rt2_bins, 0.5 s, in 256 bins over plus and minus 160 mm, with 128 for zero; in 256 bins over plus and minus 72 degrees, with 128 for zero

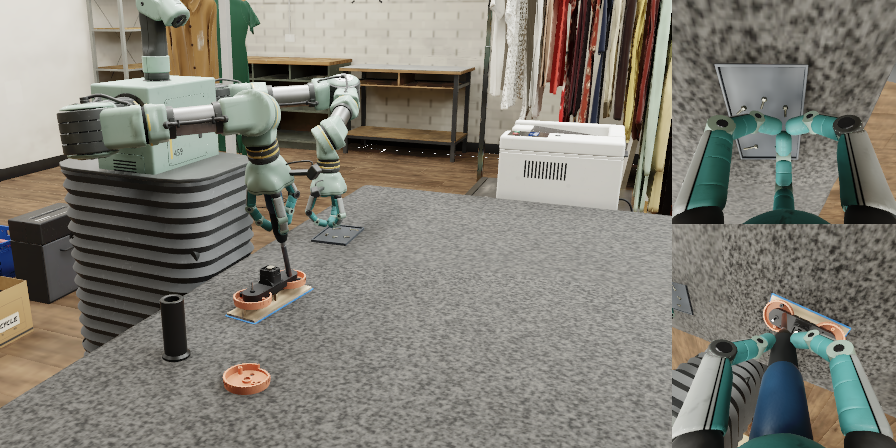R 501 -262 169, 1 32 -95, -31 -90 -30, 22, tips 0 -19 145, 16 8 146, -16 12 145. L 408 176 27, 0 0 -100, -84 -55 0, 6, tips 0 11 132, 10 -6 133, -9 -6 132. Base. Camera 1107 -1359 555, -39 87 -30, 92 40 0

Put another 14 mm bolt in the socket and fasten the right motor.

0 128 128 128 128 128 128 242 128 128 128 128 128 128 128 128 128 128 129 121 128 128 127 244 128 128 128 128 128 128 128 128 128 128 128 128
